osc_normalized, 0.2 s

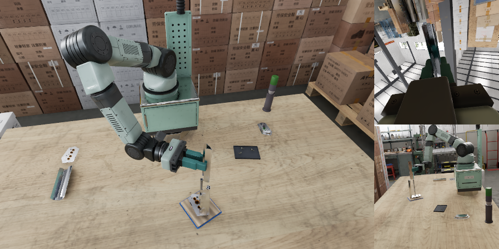R 465 57 256, 51 86 0, -86 51 0, 19. Camera 904 -67 800, -75 13 -65, 18 98 -1

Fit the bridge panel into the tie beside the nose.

[-0.007, 0.000, -0.140, 0.000, 0.000, 0.000, 0.79]
